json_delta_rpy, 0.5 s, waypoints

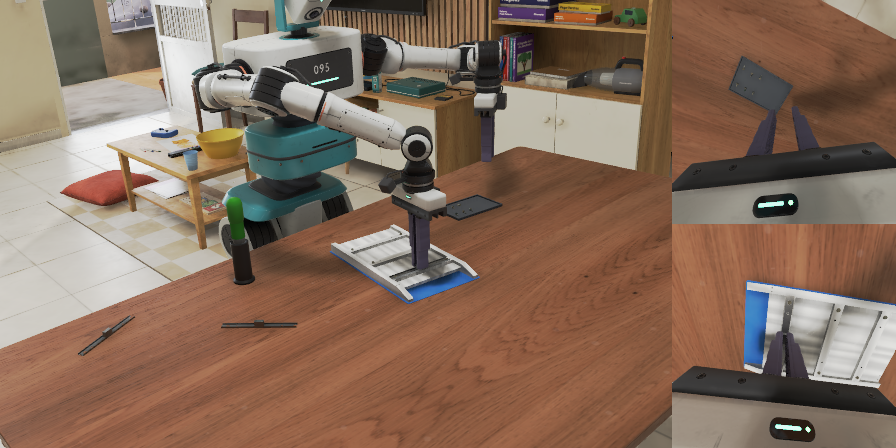R 564 -102 38, 0 0 -100, -99 17 0, 7. L 390 330 129, 1 0 -100, -50 86 0, 30. Base. Camera 1553 -1097 722, -73 57 -39, 64 76 -7

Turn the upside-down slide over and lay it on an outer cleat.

{"right": {"position": {"x": 0.0, "y": 1.1, "z": -1.0}, "rotation": {"roll": 0.2, "pitch": 0.1, "yaw": 0.2}, "grip": 0.18}, "left": {"position": {"x": 0.0, "y": 0.4, "z": -0.3}, "rotation": {"roll": 0.0, "pitch": 0.1, "yaw": 0.0}}, "base": {"forward": 0.0, "left": -0.1, "turn_left": 0.0}}
